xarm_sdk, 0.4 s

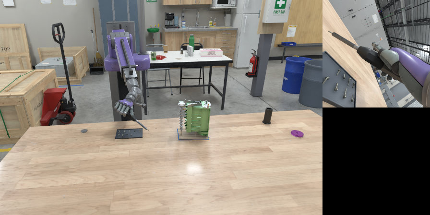R 733 37 95, 59 -45 -67, 76 4 65, 0, tips 66 96 79, 21 45 89, 5 36 83, -11 32 78, -27 40 74. Base. Camera 1829 171 659, -91 7 -42, 8 100 -1
arm.set_servo_cartesian([733.1, 36.7, 95.4, 135.9, 21.6, 73.2])
arm.set_gripper_position(0)
arm.move_thumb(65.7, 95.8, 79.0)
arm.move_index(21.4, 44.7, 89.0)
arm.move_middle(4.9, 35.8, 83.2)
arm.move_ring(-10.7, 32.0, 77.7)
arm.move_little(-27.4, 40.1, 73.6)
base.move(0.0, 0.0, 0.0)

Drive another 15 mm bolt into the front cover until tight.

arm.set_servo_cartesian([768.9, 100.6, 155.0, 138.7, 32.0, 81.2])
arm.move_thumb(64.4, 95.3, 80.1)
arm.move_index(21.5, 43.8, 85.6)
arm.move_middle(4.9, 35.0, 77.4)
arm.move_ring(-10.7, 31.3, 73.0)
arm.move_little(-27.2, 39.7, 72.2)
base.move(-0.2, -0.2, 0.0)
